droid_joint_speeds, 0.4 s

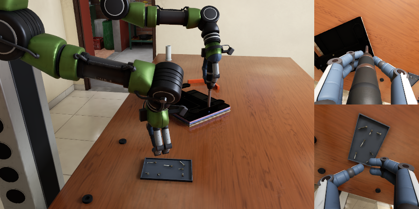R joints 2 -9 86 37 -94 64, 361 -165 81, 0 0 -100, 35 -94 0, 10, tips 0 -14 130, 12 13 131, -12 13 131. L joints 3 14 72 39 -82 93, 565 180 157, 2 2 -100, 18 -98 -2, 20, tips 0 20 144, 12 -16 146, -12 -17 145. Torso joints 812. Base. Camera 378 -781 511, -2 90 -42, 100 2 -2

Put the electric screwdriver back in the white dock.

[0.00, 0.00, 0.00, 0.00, 0.00, 0.00, 0.92, 0.000, 0.000, 0.000, 0.000, 0.000, 0.000, 0.000, 0.000, 0.000, 0.00, 0.00, 0.00, 0.00, 0.00, 0.00, 0.97, 0.000, 0.000, 0.000, 0.000, 0.000, 0.000, 0.000, 0.000, 0.000, 0.000, 0.000, 0.000, 0.000]
